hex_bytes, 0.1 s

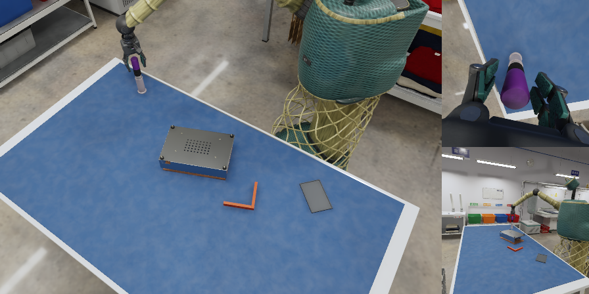R -442 1184 1388, 0 100 0, -90 0 -44, 68. Base. Camera 2132, -1 81 59, 100 1 0

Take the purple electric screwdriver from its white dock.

7FE803885800800800655800800800
